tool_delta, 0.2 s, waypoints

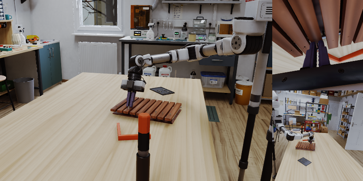R -26 437 1191, -16 89 -44, 92 -3 -40, 6. Base. Camera 494, 0 29 96, 100 -1 0

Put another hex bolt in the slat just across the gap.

R500502500500500500494 B500500500
